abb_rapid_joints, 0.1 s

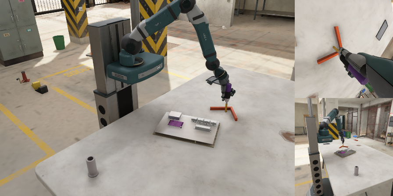R joints -38 48 112 -18 -110, 536 330 130, 86 -4 -50, -34 69 -64, 0, tips 72 92 79, 22 54 86, 5 44 73. Torso joints 716. Base. Camera 968 -932 815, -58 66 -48, 77 64 -4
MoveAbsJ [-38.4,48.4,111.6,-18.5,-109.6], vmax, fine, tool0;
g_MoveTo 0.0;
Set_thumb [72.1,91.9,78.5];
Set_index [22.1,53.6,86.1];
Set_middle [4.6,43.7,72.9];
Set_torso [716.0];
Set_base [0.0,0.0,0.0];

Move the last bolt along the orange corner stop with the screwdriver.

MoveAbsJ [-37.8,47.9,112.6,-18.5,-109.5], vmax, fine, tool0;
Set_thumb [64.3,95.8,79.5];
Set_index [22.3,51.4,81.4];
Set_middle [4.9,44.7,67.5];
Set_base [0.1,0.0,0.0];
